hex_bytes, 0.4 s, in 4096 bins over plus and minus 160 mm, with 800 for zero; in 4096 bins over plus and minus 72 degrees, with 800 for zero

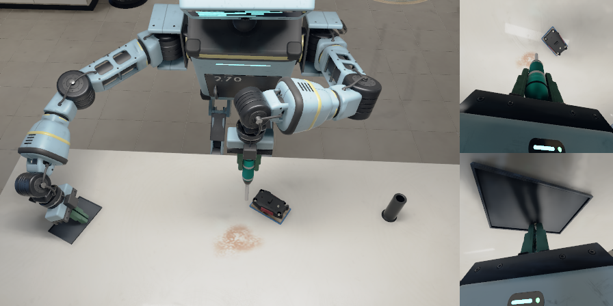R -474 1055 592, 39 92 1, -1 0 100, 4. L 46 788 600, 0 100 -1, 100 0 -6, 32. Base. Camera 1073, 0 78 63, 100 0 0

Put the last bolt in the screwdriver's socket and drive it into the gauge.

83180F80A80396A7FDEFF800800800800800800FF9800800800
